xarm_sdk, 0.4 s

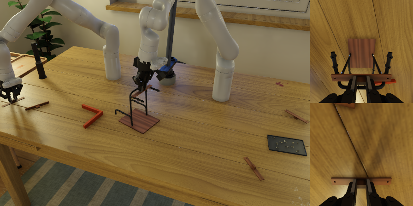R 500 -696 30, -9 -22 -97, 93 -38 0, 17. L 420 29 213, -7 -20 -98, 96 -29 -1, 17. Camera 1344 449 814, -77 -30 -57, -36 93 -1
right.set_servo_cartesian([500.3, -696.1, 30.0, 180.0, 13.7, 67.8])
right.set_gripper_position(165)
left.set_servo_cartesian([419.8, 28.9, 212.9, -179.7, 12.3, 73.1])
left.set_gripper_position(165)

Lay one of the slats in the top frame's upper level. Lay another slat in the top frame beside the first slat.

right.set_servo_cartesian([500.2, -696.0, 29.2, 179.9, 13.8, 67.8])
right.set_gripper_position(0)
left.set_servo_cartesian([419.8, 29.2, 210.6, -179.8, 12.3, 73.1])
left.set_gripper_position(0)
